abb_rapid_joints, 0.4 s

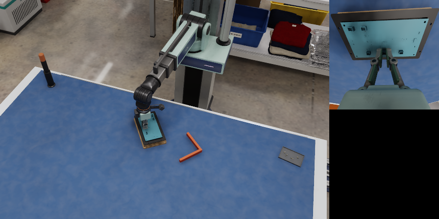R joints 9 85 54 54 0 -85 45, 609 -88 56, -1 0 -100, 80 59 -1, 9. Torso joints 605. Base. Camera 1594 343 1390, -63 -21 -75, -33 95 1
MoveAbsJ [8.8,84.8,54.4,54.4,-0.3,-84.7,44.8], vmax, fine, tool0;
g_MoveTo 9.3;
Set_torso [605.0];
Set_base [0.0,0.0,0.0];

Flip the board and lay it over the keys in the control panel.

MoveAbsJ [8.8,83.7,55.0,55.0,-0.3,-83.7,44.7], vmax, fine, tool0;
g_MoveTo 0.4;
Set_base [0.0,0.1,0.0];
